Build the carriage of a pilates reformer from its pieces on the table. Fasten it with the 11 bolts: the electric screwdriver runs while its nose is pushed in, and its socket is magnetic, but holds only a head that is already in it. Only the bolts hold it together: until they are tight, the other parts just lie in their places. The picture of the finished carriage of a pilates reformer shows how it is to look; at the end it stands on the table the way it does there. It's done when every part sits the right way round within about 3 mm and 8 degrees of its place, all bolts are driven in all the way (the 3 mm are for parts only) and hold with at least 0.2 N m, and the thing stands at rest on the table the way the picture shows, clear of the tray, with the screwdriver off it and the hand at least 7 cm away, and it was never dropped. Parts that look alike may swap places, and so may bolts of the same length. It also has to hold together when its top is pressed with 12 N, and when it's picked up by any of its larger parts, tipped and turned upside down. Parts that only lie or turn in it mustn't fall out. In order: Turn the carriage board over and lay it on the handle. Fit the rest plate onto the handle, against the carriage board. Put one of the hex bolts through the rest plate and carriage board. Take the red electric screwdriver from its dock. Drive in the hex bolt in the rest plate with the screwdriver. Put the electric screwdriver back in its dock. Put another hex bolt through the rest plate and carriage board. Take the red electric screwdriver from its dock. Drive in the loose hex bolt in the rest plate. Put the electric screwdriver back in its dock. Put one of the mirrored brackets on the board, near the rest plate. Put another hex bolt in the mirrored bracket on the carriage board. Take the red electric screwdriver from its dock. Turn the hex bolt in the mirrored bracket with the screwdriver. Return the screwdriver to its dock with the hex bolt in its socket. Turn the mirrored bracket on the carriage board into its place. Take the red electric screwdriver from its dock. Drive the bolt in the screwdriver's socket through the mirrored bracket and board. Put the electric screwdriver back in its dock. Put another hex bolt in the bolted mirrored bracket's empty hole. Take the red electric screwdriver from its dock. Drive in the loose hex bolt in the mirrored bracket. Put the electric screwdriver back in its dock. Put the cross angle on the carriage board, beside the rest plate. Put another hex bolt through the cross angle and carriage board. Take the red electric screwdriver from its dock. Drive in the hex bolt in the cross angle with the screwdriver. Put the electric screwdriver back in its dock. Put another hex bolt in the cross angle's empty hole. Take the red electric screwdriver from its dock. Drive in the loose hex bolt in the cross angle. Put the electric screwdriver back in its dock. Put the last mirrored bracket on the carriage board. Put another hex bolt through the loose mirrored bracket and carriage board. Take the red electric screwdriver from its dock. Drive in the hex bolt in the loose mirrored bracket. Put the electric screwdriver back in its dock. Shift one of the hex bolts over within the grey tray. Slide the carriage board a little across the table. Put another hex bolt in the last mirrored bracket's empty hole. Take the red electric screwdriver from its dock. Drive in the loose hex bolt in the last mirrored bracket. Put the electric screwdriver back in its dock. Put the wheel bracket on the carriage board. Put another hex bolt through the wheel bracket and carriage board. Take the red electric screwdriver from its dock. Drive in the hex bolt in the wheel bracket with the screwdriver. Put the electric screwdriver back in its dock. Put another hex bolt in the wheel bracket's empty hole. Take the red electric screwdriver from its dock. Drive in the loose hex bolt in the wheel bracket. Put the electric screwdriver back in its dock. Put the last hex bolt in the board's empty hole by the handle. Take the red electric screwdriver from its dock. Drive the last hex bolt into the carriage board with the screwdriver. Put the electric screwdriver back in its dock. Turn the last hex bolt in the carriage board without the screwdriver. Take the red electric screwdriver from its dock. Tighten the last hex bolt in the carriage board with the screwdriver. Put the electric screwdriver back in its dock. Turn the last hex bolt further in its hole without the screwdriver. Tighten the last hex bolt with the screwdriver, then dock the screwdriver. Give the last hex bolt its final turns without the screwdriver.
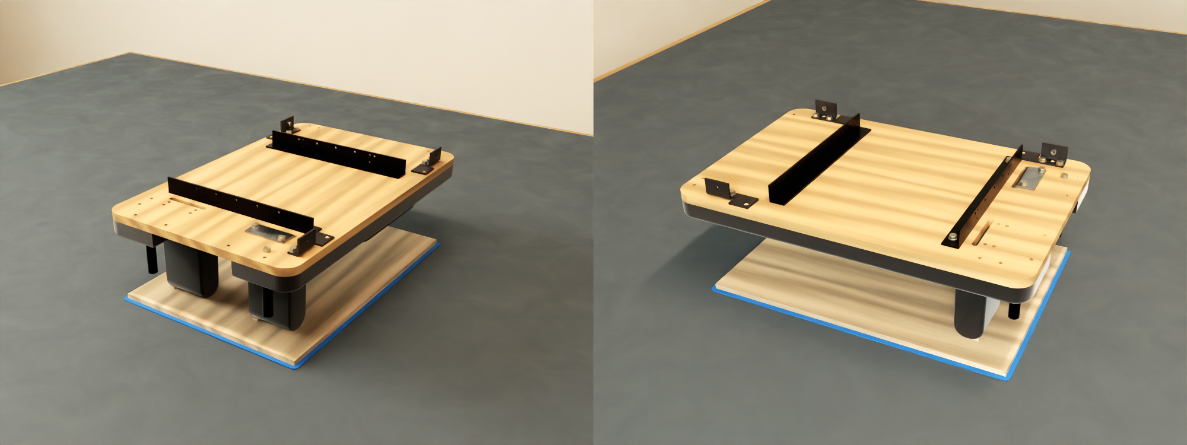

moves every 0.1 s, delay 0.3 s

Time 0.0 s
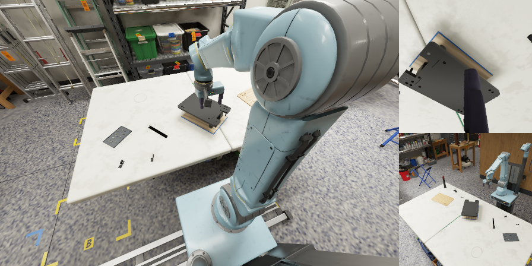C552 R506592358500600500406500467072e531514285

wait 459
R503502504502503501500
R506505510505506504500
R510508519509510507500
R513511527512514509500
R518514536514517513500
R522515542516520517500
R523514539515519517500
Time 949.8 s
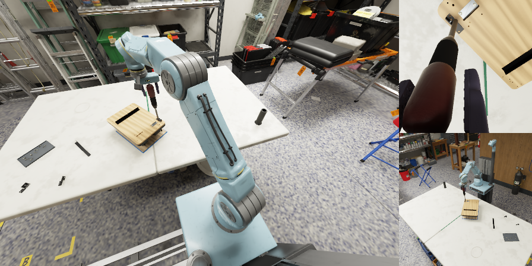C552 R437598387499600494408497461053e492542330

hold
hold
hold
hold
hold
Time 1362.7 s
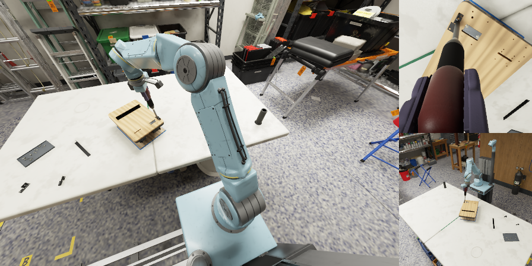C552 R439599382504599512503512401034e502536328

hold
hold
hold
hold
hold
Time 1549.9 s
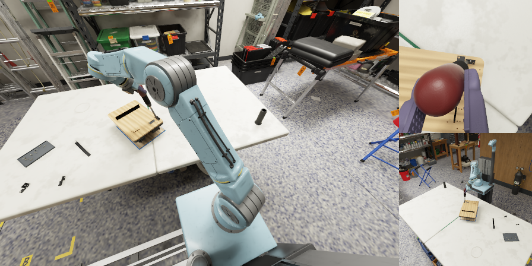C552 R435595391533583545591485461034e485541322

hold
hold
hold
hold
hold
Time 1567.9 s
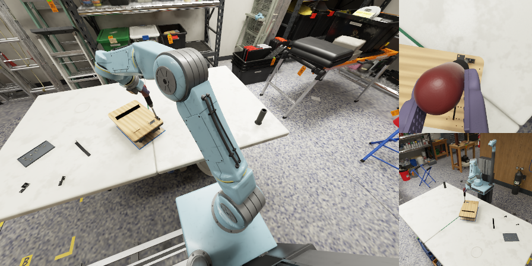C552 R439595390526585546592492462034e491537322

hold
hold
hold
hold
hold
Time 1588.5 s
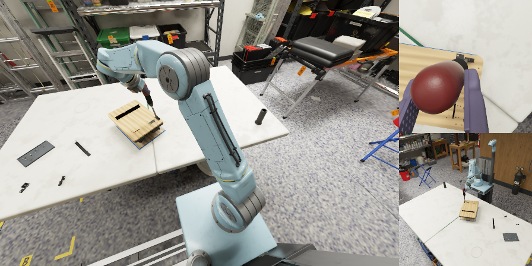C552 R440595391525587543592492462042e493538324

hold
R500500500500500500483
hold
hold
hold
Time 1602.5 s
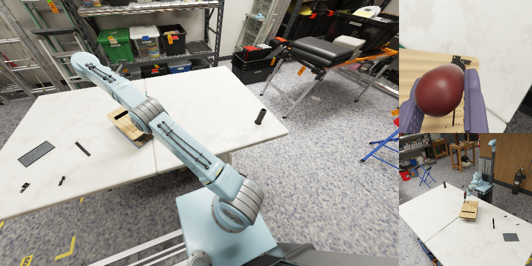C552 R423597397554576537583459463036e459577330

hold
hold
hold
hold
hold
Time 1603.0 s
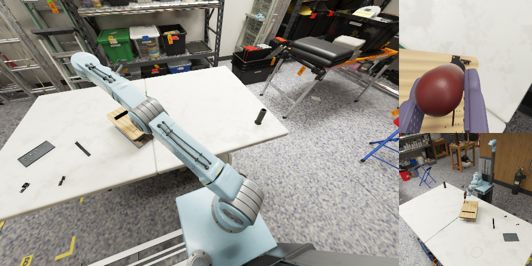C552 R424597397554576536583459463036e459577330

hold
hold
hold
hold
hold
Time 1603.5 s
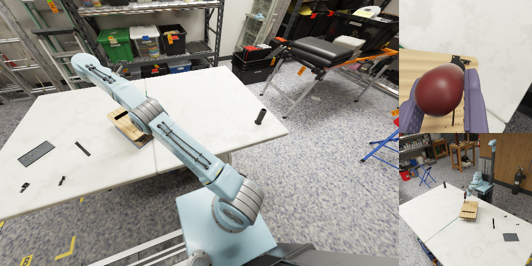C552 R423598396555576536583458463036e458577330

hold
R502509500497500499500
R507506499497500502500
R510503497498500506500
R513502496499500508500
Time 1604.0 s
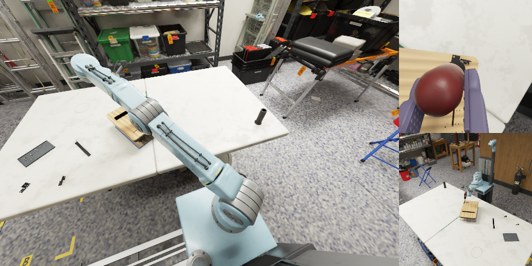C552 R423598396555575537583457463036e459577330

R514501496499501509500
R515500496499501508500e532468503
R514501495499500508500
R515499494499500509500
R516498494500500509500
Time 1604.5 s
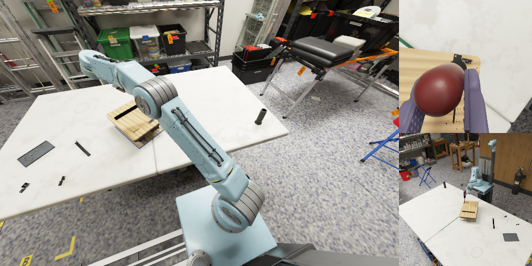C552 R429596395543582539588471463035e471557328

R517498494499501509500
R517499494499501508500
R514499494499500506500
R512499495499500505500
hold
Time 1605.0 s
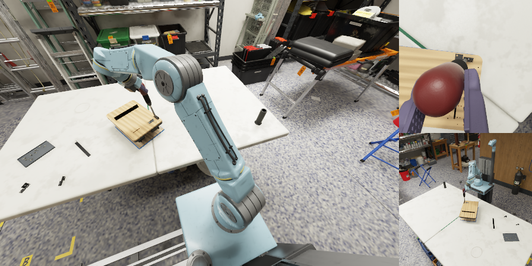C552 R437595393527587542592490462035e489542327

R503499497
hold
hold
R502499498497500499500
hold
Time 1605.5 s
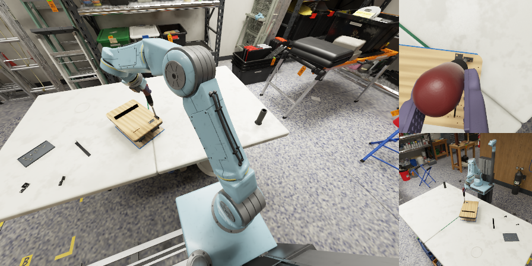C552 R441595392521587544592496462035e496536325

hold
hold
hold
hold
hold
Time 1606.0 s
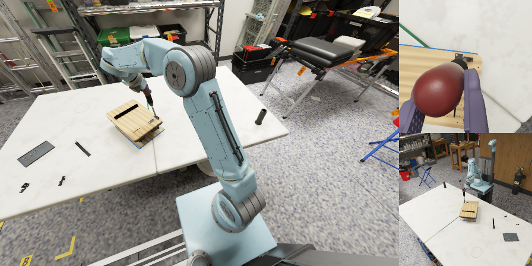C552 R441595392521588543593496462035e496536325

hold
hold
hold
hold
hold
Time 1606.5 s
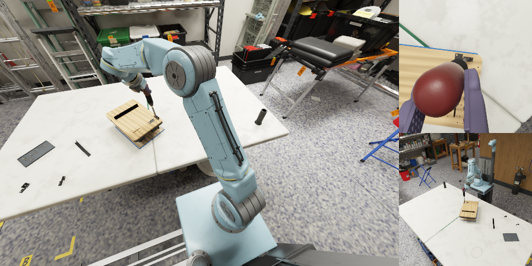C552 R441595392521588543593496462035e496536325

hold
hold
hold
hold
hold
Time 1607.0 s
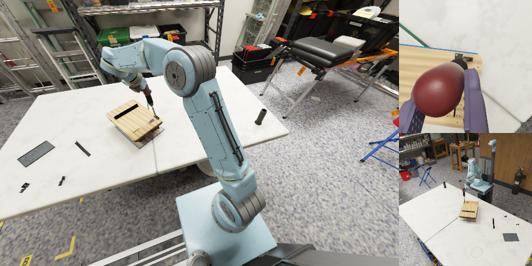C552 R441595392521588543593496462035e496536325

hold
hold
hold
hold
hold
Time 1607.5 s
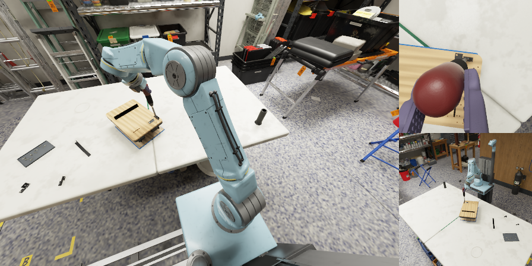C552 R441595392521588543593496462035e496536325

hold
hold
hold
hold
hold
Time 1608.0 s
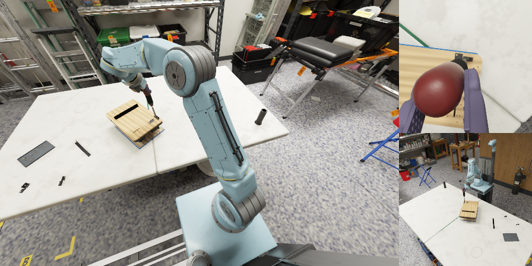C552 R441595392521588543593496462035e496536325

hold
hold
hold
hold
hold
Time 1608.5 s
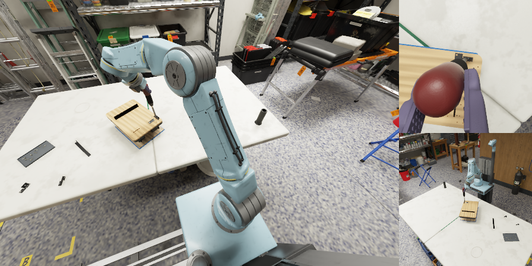C552 R441595392521588543593496462035e496536325

hold
hold
hold
hold
hold
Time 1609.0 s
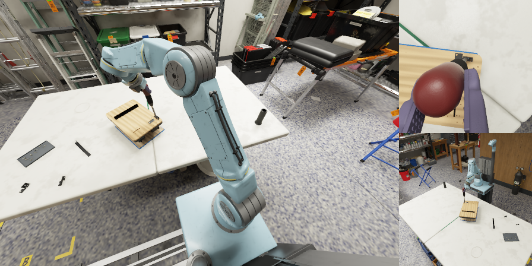C552 R441595392521588543593496462035e496536325

hold
hold
hold
hold
hold
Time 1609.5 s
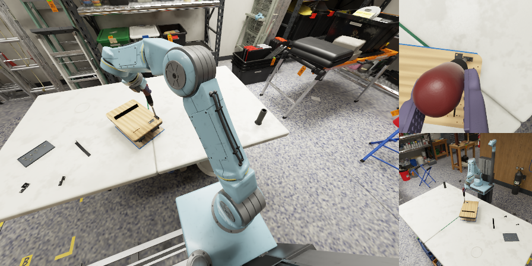C552 R441595392521588543593496462035e496536325

hold
hold
hold
hold
R501500498
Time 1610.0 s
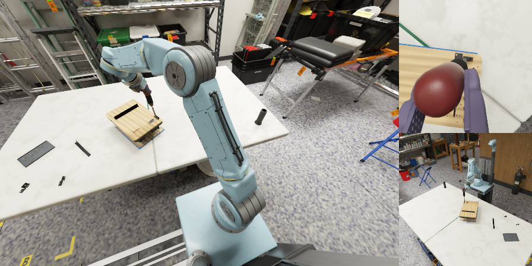C552 R441595392521588543593496462035e496536325

R499500498498500497500
R497500499497500496500
R496500500497500496500
R497500500497500496500
hold
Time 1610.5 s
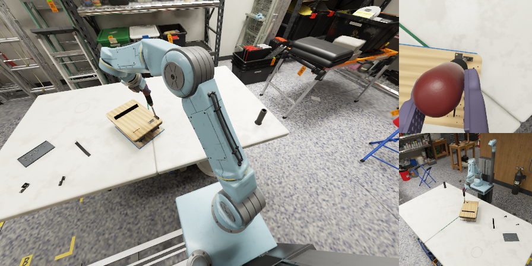C552 R440595392523587543593494463035e495537325

hold
hold
R501500499
hold
hold
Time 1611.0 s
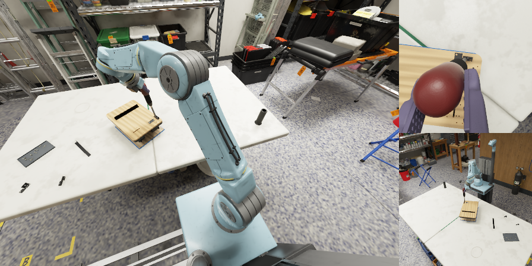C552 R438595392525587542592491463035e492539326

hold
hold
hold
hold
hold
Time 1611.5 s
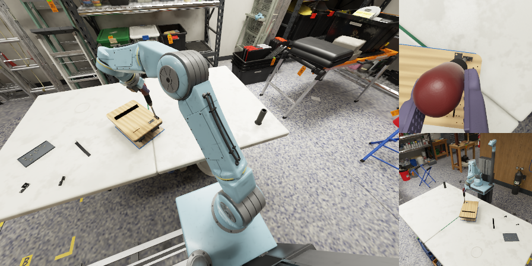C552 R438595392525587542592491463035e492539326

hold
hold
hold
hold
hold
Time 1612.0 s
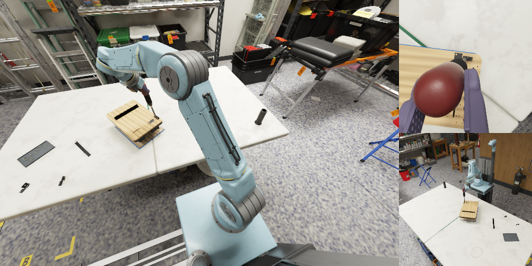C552 R438595392525587542592491463035e492539326

hold
hold
hold
hold
hold
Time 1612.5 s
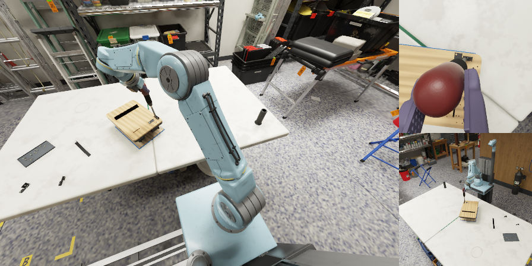C552 R438595392525587542592491463035e492539326

hold
hold
hold
hold
hold
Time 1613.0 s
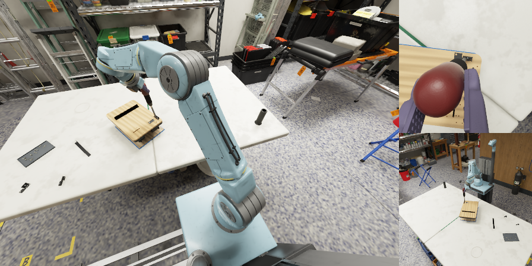C552 R439595392525587542592491463035e492539326

hold
hold
hold
hold
R501501499498500499514
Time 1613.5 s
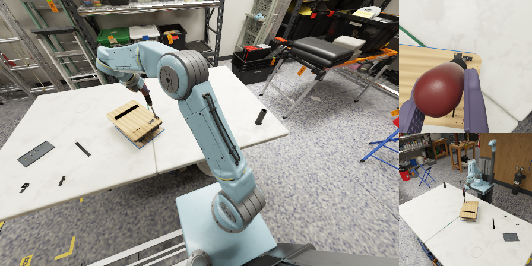C552 R438595392525587542592491463035e492539326

R501501499498500499507
hold
hold
hold
hold
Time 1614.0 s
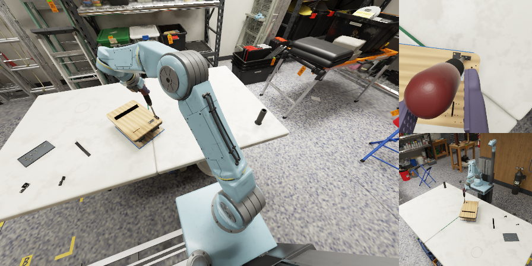C552 R439596392526588541592490463042e492539326

R501500500
hold
R502500500
hold
hold
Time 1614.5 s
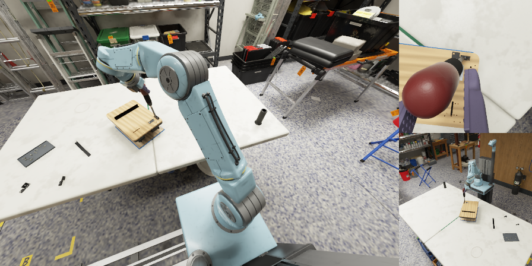C552 R439596392526588540592489463042e492540326

hold
hold
hold
hold
hold
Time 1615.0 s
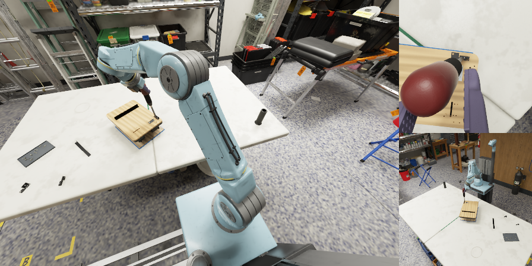C552 R439596392526588540592490463042e492539326

hold
hold
hold
hold
hold
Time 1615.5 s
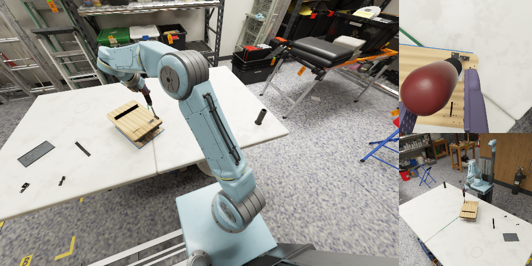C552 R439596392526588540592490463042e492539326

hold
hold
hold
hold
hold
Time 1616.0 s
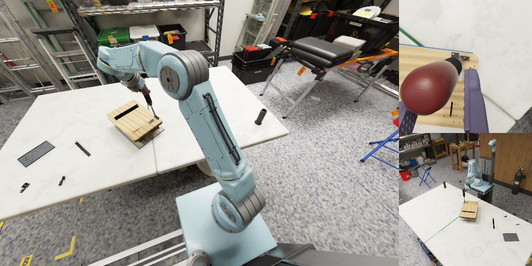C552 R439596392526588540592490463042e492539326

hold
hold
hold
hold
hold
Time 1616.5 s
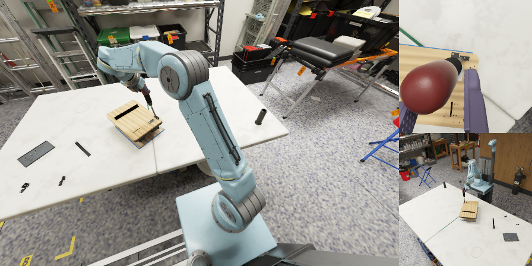C552 R439596392526588540592490463042e492539326

hold
hold
hold
hold
hold
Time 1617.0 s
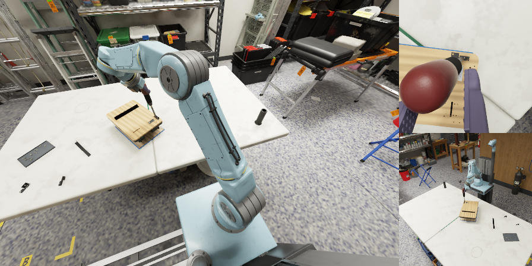C552 R439596392526588540592490463042e492539326

hold
hold
hold
hold
hold
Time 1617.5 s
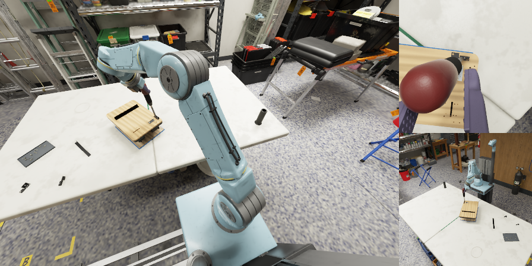C552 R439596392526588540592490463042e492539326

hold
hold
hold
hold
hold
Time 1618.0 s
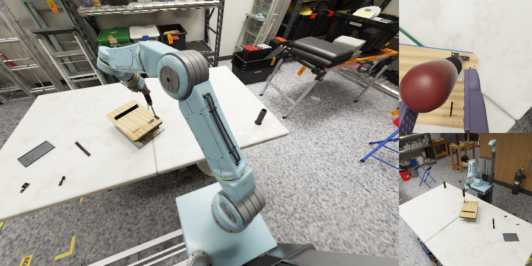C552 R439596392526588540592490463042e492539326

hold
hold
hold
R500499502501500502500
R501498503502500505500
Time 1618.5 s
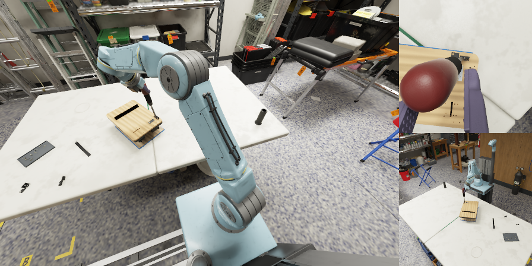C552 R439596392526588540592490463042e492539326

R502498504502500507500
R501498504502500506500
R500499503501501504500
hold
hold
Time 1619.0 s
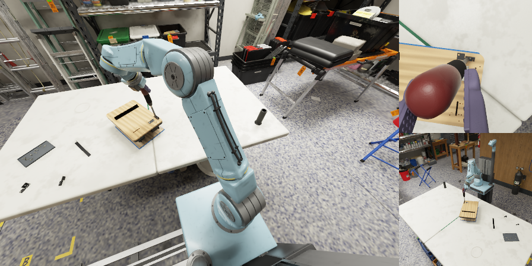C552 R440595393520588542593497462042e495538326

R500500500500500500483
hold
hold
hold
hold
